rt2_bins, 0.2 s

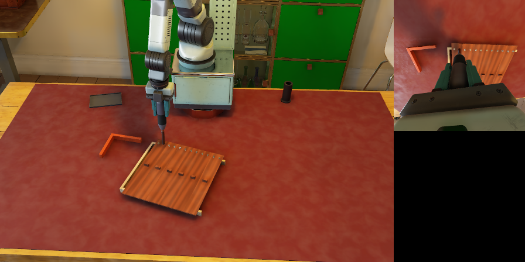R 298 -146 188, 1 -1 -100, 9 100 0, 34. Camera 1525 58 1129, -77 -4 -64, -5 100 -1

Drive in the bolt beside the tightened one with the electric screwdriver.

0 128 128 128 128 128 128 253
